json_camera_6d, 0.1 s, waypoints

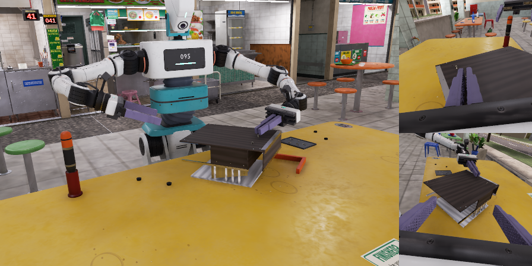R -154 -58 1119, 92 25 29, 22 27 -94, 128. L 218 -9 1160, -72 44 -54, -67 -25 69, 6. Base. Camera 500, -4 -96 -29
{"right": {"position": [-0.154, -0.058, 1.119], "rotation": [0.316, -0.929, -0.194, 0.221, 0.271, -0.937], "gripper": 0.128}, "left": {"position": [0.218, -0.009, 1.160], "rotation": [-0.170, -0.861, -0.480, -0.673, -0.254, 0.694], "gripper": 0.006}, "base": [0.000, 0.000, 0.000]}

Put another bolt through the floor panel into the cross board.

{"right": {"position": [-0.154, -0.058, 1.119], "rotation": [0.318, -0.929, -0.188, 0.221, 0.266, -0.938], "gripper": 0.128}, "left": {"position": [0.218, -0.009, 1.160], "rotation": [-0.171, -0.861, -0.480, -0.674, -0.253, 0.694], "gripper": 0.000}, "base": [0.000, 0.000, 0.000]}
